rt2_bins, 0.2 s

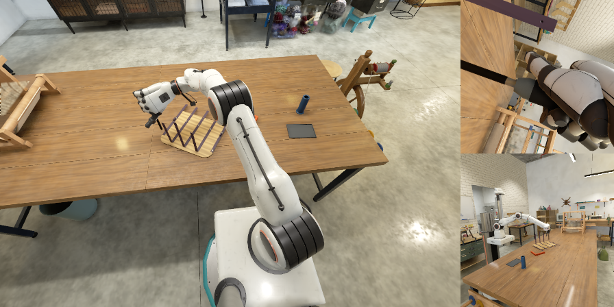R 707 503 191, 40 86 -31, -90 44 6, 0, tips 92 136 113, 31 50 89, 8 53 78, -17 56 70, -41 64 74. Base. Camera 12 151 789, 53 -6 -85, -12 -99 0

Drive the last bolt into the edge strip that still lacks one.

0 128 129 118 127 128 128 255 128 128 128 128 128 128 128 128 128 128 128 128 128 128 128 128 128 128
